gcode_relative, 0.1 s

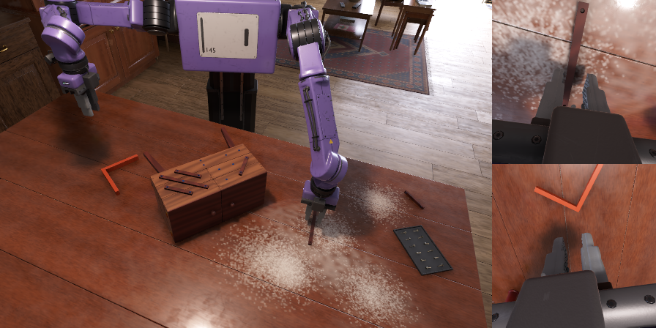R 420 -381 273, 0 0 -100, 97 -23 0, 20. L 597 286 36, 0 0 -100, -26 -96 0, 26. Base. Camera 1167 74 785, -73 0 -69, -2 100 3

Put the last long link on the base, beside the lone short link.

T2 G91 G1 X-0.1 Y-0.1 Z-4.2
